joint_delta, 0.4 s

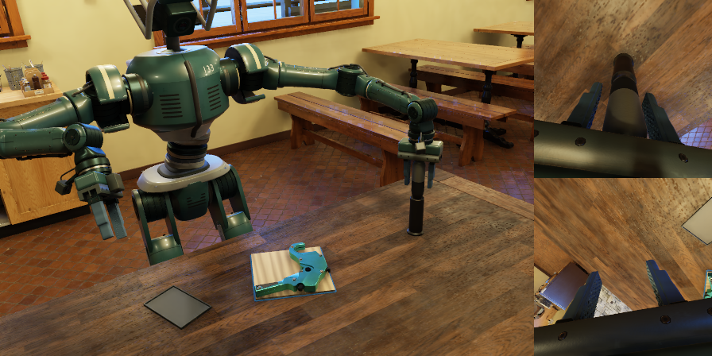R joints 65 77 -64 124 -119 70 -13, 477 -328 280, 57 1 -82, -72 47 -50, 58. L joints 70 64 -75 67 84 -83 -57, 496 503 164, 0 0 -100, -87 -50 0, 53. Torso joints 442. Base. Camera 1383 -444 740, -81 43 -39, 49 87 -7

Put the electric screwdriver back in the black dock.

R498500498500497498501500 L537507493512506468505504 T502 B500500500
